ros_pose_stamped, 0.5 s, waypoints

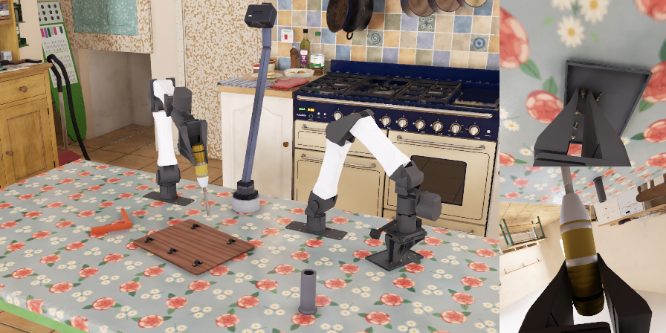R 330 34 1036, 54 76 -36, -79 60 8, 36. L 177 592 775, -3 2 -100, -52 -85 0, 13. Camera 1764 1012 1600, -83 -47 -32, -49 87 -1
right_pose: {position: {x: 0.3300, y: 0.0337, z: 1.0364}, orientation: {x: -0.346, y: 0.749, z: 0.281, w: 0.489}}
right_gripper: {position: 0.0362}
left_pose: {position: {x: 0.1774, y: 0.5916, z: 0.7752}, orientation: {x: -0.963, y: 0.270, z: 0.014, w: 0.005}}
left_gripper: {position: 0.0126}

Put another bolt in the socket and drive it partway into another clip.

right_gripper: {position: 0.0262}
left_gripper: {position: 0.0062}
